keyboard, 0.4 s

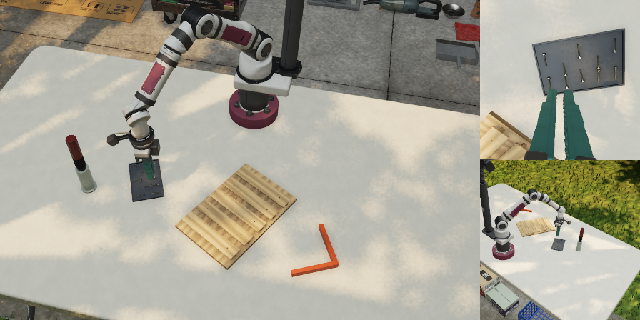R -254 1163 900, 2 100 -1, 4 1 100, 8. Camera 1241, 1 77 63, 100 -1 0

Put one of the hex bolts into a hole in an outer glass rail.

> a32 f34 s25 e7 l8
